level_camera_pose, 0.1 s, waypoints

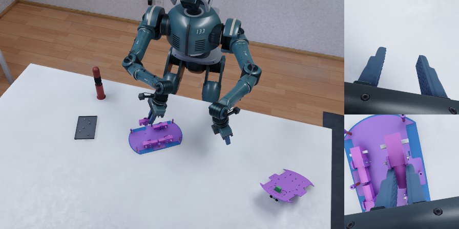R -102 1291 1127, -34 93 -11, -31 0 95, 14. L 245 1283 1015, 26 96 8, 31 -1 -95, 46. Base. Camera 1378, 0 74 67, 100 0 0
R474823532466593489469500595014 L561821504526596508531499405046 B500500500

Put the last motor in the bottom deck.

R473828532466593489469499595000 L561821504527596508531499405046
